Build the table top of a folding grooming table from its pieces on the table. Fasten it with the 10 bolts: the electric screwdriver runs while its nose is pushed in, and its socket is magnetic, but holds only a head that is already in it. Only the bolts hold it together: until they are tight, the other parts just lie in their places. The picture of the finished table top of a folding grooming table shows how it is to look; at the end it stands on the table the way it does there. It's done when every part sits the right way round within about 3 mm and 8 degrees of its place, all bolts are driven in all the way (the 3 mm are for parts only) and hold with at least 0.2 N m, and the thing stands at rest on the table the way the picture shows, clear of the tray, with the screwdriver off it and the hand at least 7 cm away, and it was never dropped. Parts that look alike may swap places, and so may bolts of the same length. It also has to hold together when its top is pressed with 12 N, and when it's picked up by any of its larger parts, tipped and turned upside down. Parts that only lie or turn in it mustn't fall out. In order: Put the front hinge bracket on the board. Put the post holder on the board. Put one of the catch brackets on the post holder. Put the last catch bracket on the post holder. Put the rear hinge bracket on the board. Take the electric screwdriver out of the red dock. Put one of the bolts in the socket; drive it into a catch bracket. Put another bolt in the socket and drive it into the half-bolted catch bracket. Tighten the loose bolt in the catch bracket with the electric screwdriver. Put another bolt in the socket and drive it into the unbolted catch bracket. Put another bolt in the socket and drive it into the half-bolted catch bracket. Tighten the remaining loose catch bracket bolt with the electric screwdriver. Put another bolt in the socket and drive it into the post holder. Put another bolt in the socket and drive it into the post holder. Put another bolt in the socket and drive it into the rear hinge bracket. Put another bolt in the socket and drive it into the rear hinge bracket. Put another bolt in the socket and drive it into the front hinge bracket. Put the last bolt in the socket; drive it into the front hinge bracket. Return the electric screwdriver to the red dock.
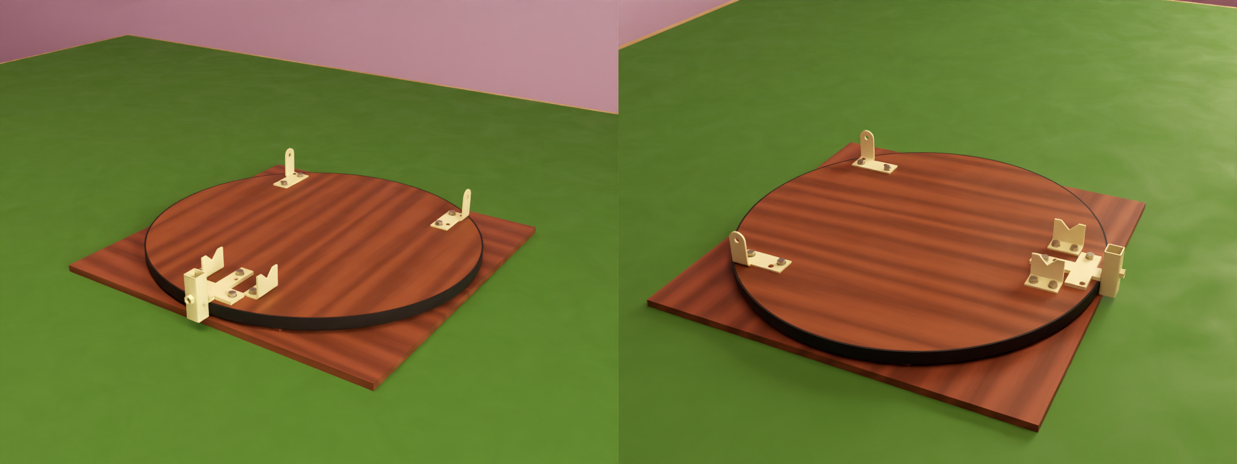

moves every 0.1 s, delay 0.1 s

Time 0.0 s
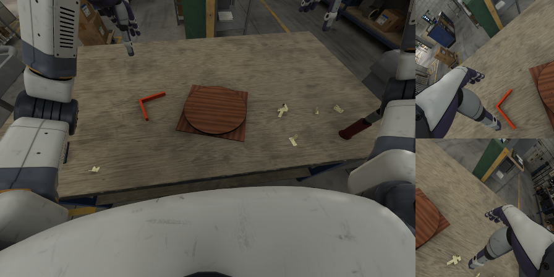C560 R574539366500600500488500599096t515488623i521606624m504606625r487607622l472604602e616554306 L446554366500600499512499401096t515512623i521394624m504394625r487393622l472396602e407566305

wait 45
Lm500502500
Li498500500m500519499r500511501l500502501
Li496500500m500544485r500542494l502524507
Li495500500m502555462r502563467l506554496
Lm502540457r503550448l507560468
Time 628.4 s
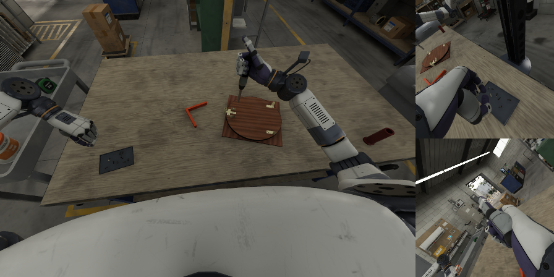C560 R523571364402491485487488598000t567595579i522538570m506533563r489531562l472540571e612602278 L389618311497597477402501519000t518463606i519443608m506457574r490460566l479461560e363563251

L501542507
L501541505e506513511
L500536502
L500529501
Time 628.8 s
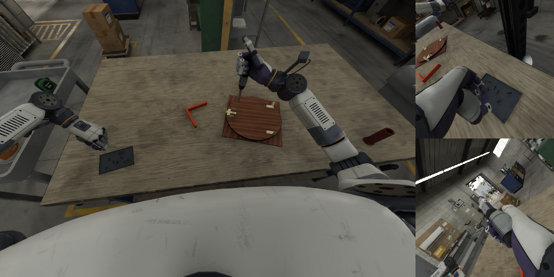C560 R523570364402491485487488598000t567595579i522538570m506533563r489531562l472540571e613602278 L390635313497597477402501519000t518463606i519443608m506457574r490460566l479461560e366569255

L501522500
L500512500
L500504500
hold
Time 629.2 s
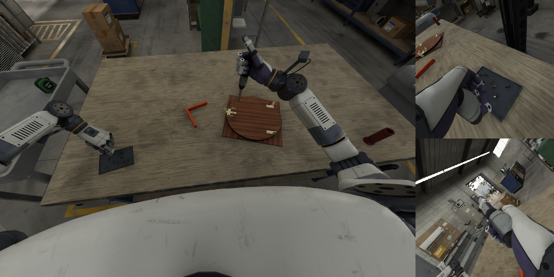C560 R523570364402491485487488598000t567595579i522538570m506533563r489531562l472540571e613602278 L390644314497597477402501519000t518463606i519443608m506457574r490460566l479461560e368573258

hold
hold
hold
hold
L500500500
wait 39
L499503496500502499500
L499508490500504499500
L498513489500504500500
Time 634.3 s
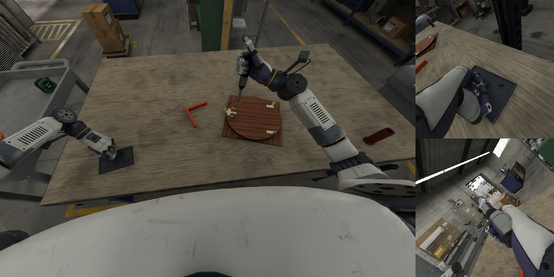C560 R523570364402491485487488598000t567595579i522538570m506533563r489531562l472540571e613602278 L389650310496597477403502524000t518463606i519443608m506457574r490460566l479461560e368574257

hold
hold
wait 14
L500501500
L500502500
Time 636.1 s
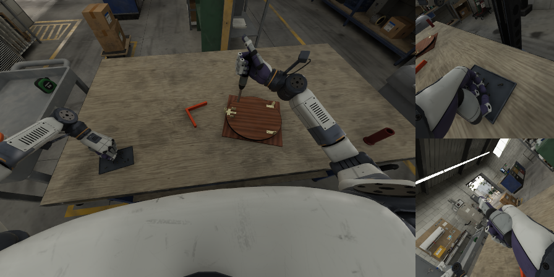C560 R523570364402491485487488598000t567595579i522538570m506533563r489531562l472540571e613602278 L389650310496597478403502524000t518463606i519443608m506457574r490460566l479461560e368575257

L500504500
L500505500
L500505500
L500504500
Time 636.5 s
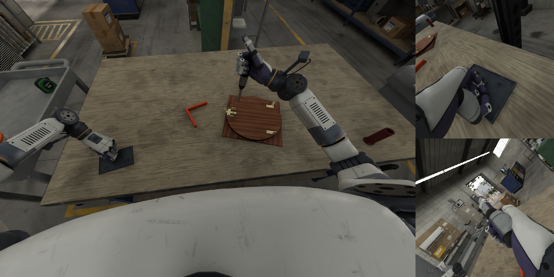C560 R523570364402491485487488598000t567595579i522538570m506533563r489531562l472540571e613602278 L389651310496597478403502524000t518463606i519443608m506457574r490460566l479461560e368575257

L500504500
L500500500
Li500501499
Lt500498499i500503498m500500499r500499498l500500499
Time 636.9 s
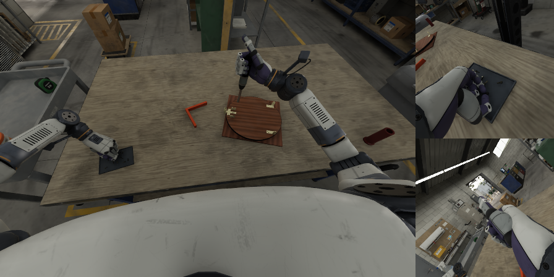C560 R523570364402491485487488598000t567595579i522538570m506533563r489531562l472540571e612602279 L389652310496597478403502524000t518463606i519443608m506457574r490460566l479461560e369576258

Lt500495498i501505498m500500497r500500497l501500497
Li501505498
Lt500496498m500500497r500500497l501499497
Lt500497499i500502500m500500497r500500497
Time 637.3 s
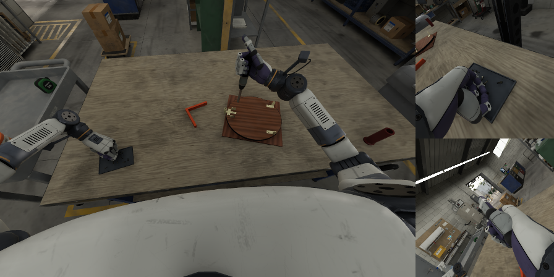C560 R523570364402491485487488598000t567595579i522538570m506533563r489531562l472540571e613602278 L389652310496597478403502524000t518460605i519447606m506457571r490460564l479461557e369576257

Lt500502502i499497502m500500497r500500497l500500498
Li499498502m500499498r499499498l500500499
Lt500502501m500500501r499499501l500500501
L500502500t500499500m500500505r500500505l500501504
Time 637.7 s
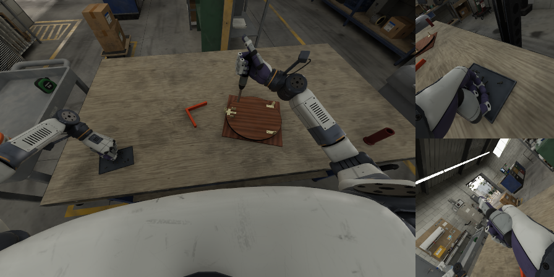C560 R523570364402491485487488598000t567595579i522538570m506533563r489531562l472540571e612602278 L389652310496597478403502524000t518461606i519446607m506456568r490460561l479460555e369576257

Lm500500506l500501504
Lt500497499i500502499m500500502r500500501l500500501
Lm500500497r500500497l500499498
Li500503499
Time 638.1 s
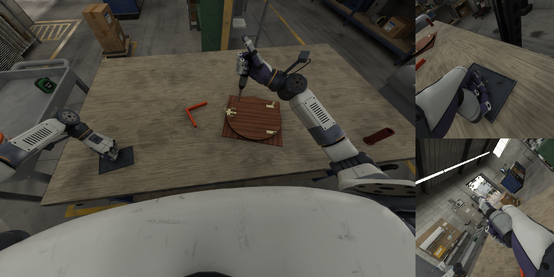C560 R523570364402491485487488598000t567595579i522538570m506533563r489531562l472540571e613602278 L389652310496597478403502524000t518460606i519446608m507457573r490460565l479461558e369576258

L500499500m500500497r500500497l501500498
L499497500m500500497r500499497l500499498
L499493500t500498499l500499498
L499491499i500502499m500499498l500499498
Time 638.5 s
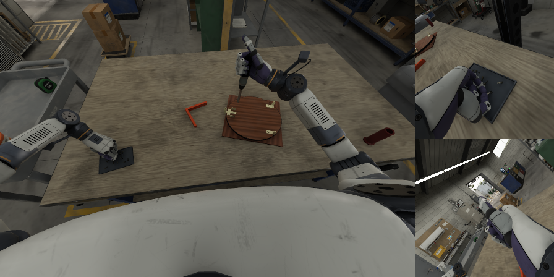C560 R523570364402491485487488598000t567595579i522538570m506533563r489531562l472540571e613602278 L389652310496597478403502524000t518459605i519447607m507457568r490460561l479460555e369576257

L500492499r500499499
Lm500499499
hold
L499500500
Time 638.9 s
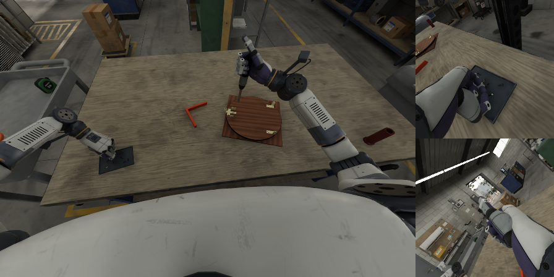C560 R523570364402491485487488598000t567595579i522538570m506533563r489531562l472540571e613602278 L389649310496597478403502524000t518459605i519447607m507456566r490458559l479459554e368575257

hold
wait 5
Li500501499m500501500
Lt500501500i500499500m500500502r500500502l501501502
Lt500504501i500496500m500503505r500501505l500501503
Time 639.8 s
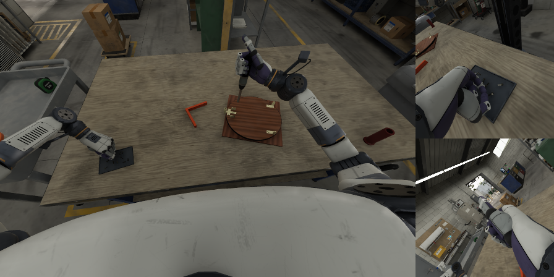C560 R523570364402491485487488598000t567595579i522538570m506533563r489531562l472540571e613602278 L389649310496597478403502524000t518459605i519447607m507456566r490458559l479459554e368574257

Lt500505501i500496500r500501503
Li499497501m500501504r500500502
Lm499498504r500500502l500500502
L500496500m500499502
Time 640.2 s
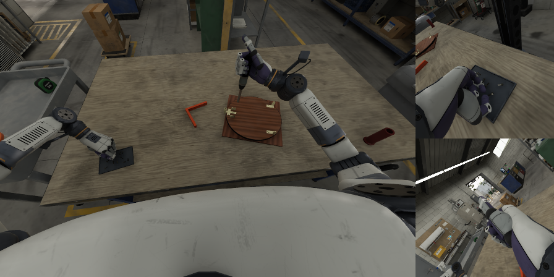C560 R523570364402491485487488598000t567595579i522538570m506533563r489531562l472540571e613602278 L389649310496597478403502524000t518463606i518443608m507458572r490459563l478460556e368575257

L500490501500500499500m500499502r499500502l500500502
L501487503499500497500t500498499i500502498r500501501l500501502
L501489505499499495500t500495498i501505497m500499498r500500499l501501500
L501493506499499495500t501493497i502507497m500500497r500500497l501500497
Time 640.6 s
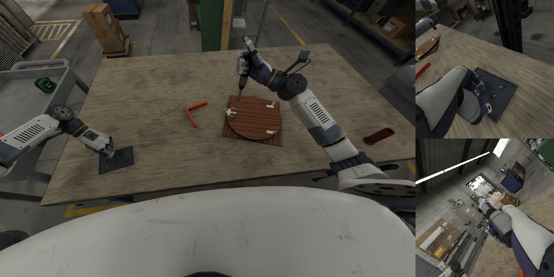C560 R523570364402491485487488598000t567595579i522538570m506533563r489531562l472540571e613602279 L389646311499597477403505524000t518463606i519443607m507457574r490460565l478461559e368574257

L500497504499499497500t501492497i501507497m500500497l501500497
Lt500503502i499497502m500500502r500500502l500500502
Lr500500502l500500502
Lr500500502l500500502
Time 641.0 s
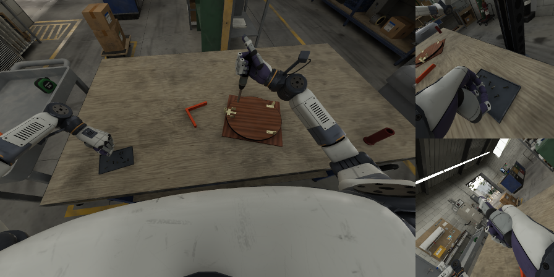C560 R523570364402491485487488598000t567595579i522538570m506533563r489531562l472540571e613602278 L389644312503597476403509523000t518460605i519446607m507457572r490460564l479461558e368574258

Lr500500501l500500501
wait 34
Rm500503494
hold
hold
hold
hold
hold
hold
hold
hold
hold
hold
hold
hold
hold
hold
hold
hold
hold
hold
hold
R496496498500498501500 L500495500
R487489495501493504500 L499485500
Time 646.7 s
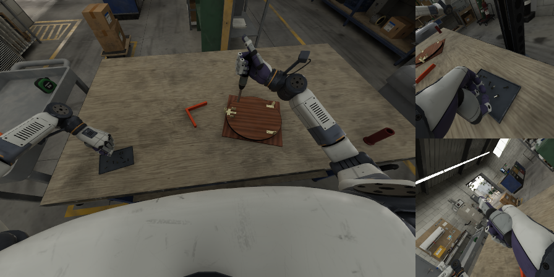C560 R523570364402491485486488598000t567595579i522538570m506533563r489531562l472540571e613602278 L389644312503597476403508523000t518463606i519444608m507456574r490459566l479461560e368574258

R477480492501487508500r499502495 L500473499
R468473490502482511500 L502462498500502500500
R463470489502481512500 L510460495500506501500
R463470489502481512500r500502495l500500497 L521465491501513502500
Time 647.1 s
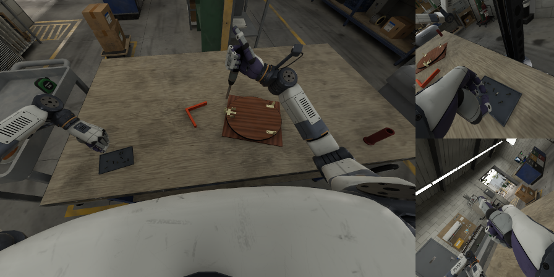C560 R513561360408479466469483594000t567595579i522538570m506533563r489531562l472540571e604606285 L390632312502597476403508525000t518463606i519444608m507456574r490459566l479461560e367571256

R467473490502482511500 L530473486501518502500
R472476491502484510500 L532479484501520502500e499492502
R476481492501487509500 L531484485501519502500
R480484493501490507500 L528487488501517502500
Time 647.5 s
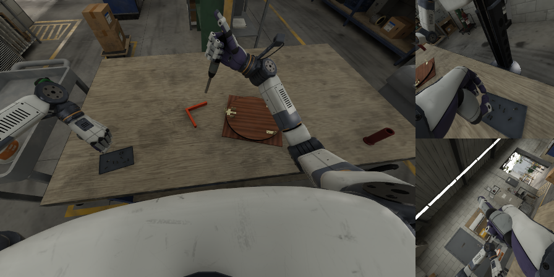C560 R500551355424466445451475583000t567595579i522538570m506533563r489531561l472540570e586609295 L401622306493597479412504548000t518463606i519444608m507456574r490459566l479461560e365567255

R486489494501493504500e485499510 L524489490500514501500
R494494497501497502500 L519491492500511501500
L514494494500508501500
hold
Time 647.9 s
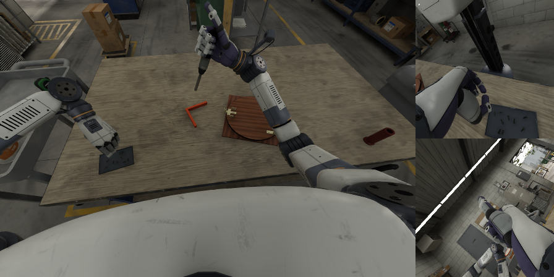C560 R496547353431462439446471579000t567595579i522538570m506533563r489531561l472540570e579609299 L410617302487597482423501564000t518463606i519444608m507456574r490459566l479461560e366567258

Rl500500497
hold
hold
hold
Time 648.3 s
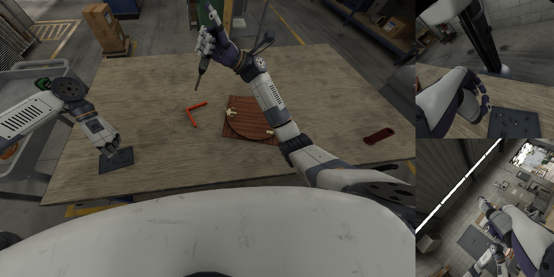C560 R496547353430462439446471579000t567595579i522538570m506533563r489531561l472539570e579609299 L411617302486597482424501565000t518463606i519444608m507456574r490459566l479461560e366567258

hold
B500501500
B500510500
L500500499 B500525499
B500539498
B500546498
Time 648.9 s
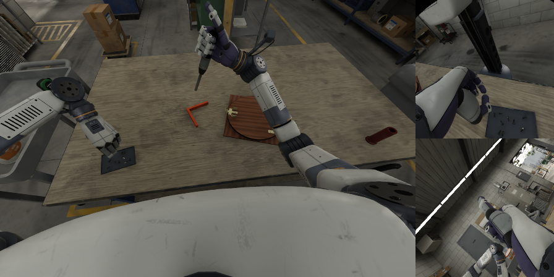C560 R496547353431462439446471579000t567595579i522538570m506533562r489531561l472539570e577609299 L410616302485597482424501565000t518463606i519444608m507456574r490459566l479461560e364567258

B500543498
B500530499
B500513499
hold
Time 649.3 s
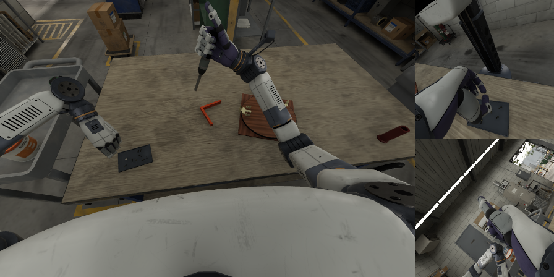C560 R496547353430463439446471579000t567595579i522538570m506533562r489531561l472539570e580609299 L412617302487597482424502565000t518463606i519444608m507456574r490459566l479461560e367567258

hold
hold
hold
hold
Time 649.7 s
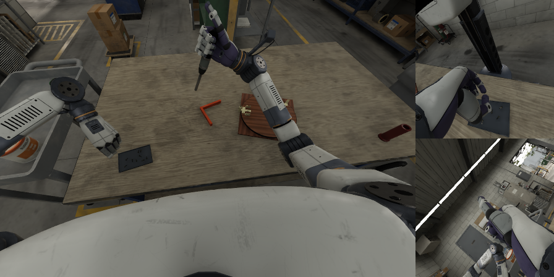C560 R496547353431462439446471579000t567595579i522538570m506533562r489531561l472539570e578609299 L411617302486597482424501565000t518463606i519444608m507456574r490459566l479461560e366567258

hold
hold
hold
hold
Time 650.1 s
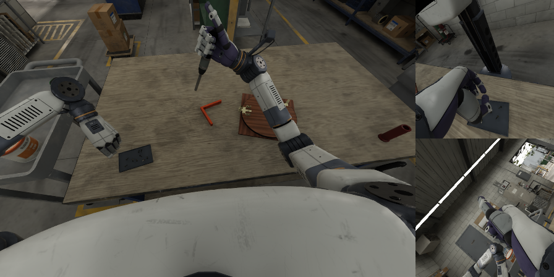C560 R496547353430462439446471579000t567595579i522538570m506533562r489531561l472539570e579609299 L411617302486597482424501565000t518463606i519444608m507456574r490459566l479461560e366567258

hold
hold
hold
hold
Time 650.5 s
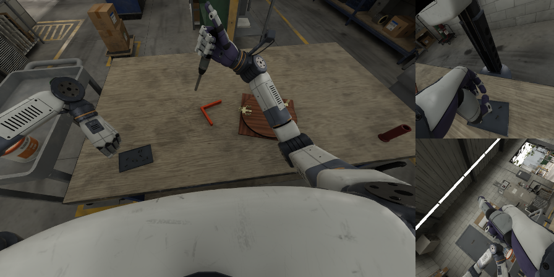C560 R496547353430462439446471579000t567595579i522538570m506533562r489531561l472539570e579609299 L411617302486597482424502565000t518463606i519444608m507456574r490459566l479461560e366567258

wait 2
L501505500
L503517502
L504529504
L504539506
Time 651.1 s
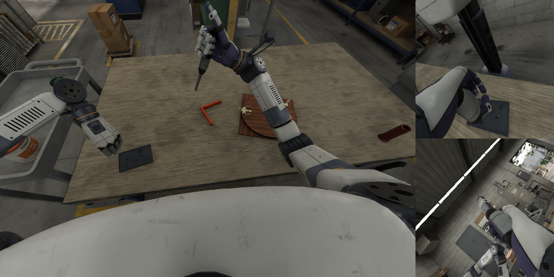C560 R496547353430462439446471579000t567595579i522538570m506533562r489531561l472539570e579609299 L412620302486597482424501565000t518463606i519444608m507456574r490459566l479461560e367568259

L504542505
L503539503
L501533501
L500526500
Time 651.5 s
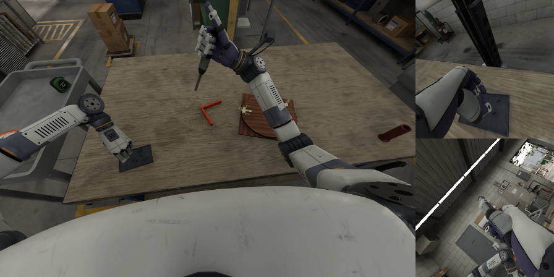C560 R496547353430462439446471579000t567595579i522538570m506533562r489531561l472539570e579609299 L413636304486597481424502565000t518463606i519444608m507456574r490459566l479461560e370575262

L500519499
L500510500
hold
hold
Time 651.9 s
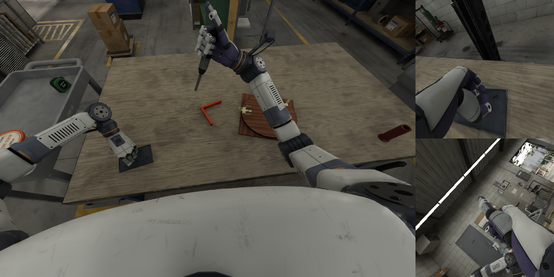C560 R496547353430462439446471579000t567595579i522538570m506533562r489531561l472539570e579609299 L413644304486597481424502565000t518463606i519444608m507456574r490459566l479461560e371578262

hold
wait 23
L499501499
L496506495500497500500
L493511491500494500500
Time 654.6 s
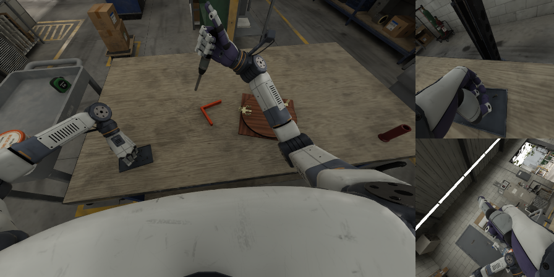C560 R496547353430462439446471579000t567595579i522538570m506533562r489531561l472539570e579609299 L413644304486597482424502565000t518463606i519444608m507456574r490459566l479461560e371578262

L493515492500495500500
L496514496500497500500
L499510498
hold
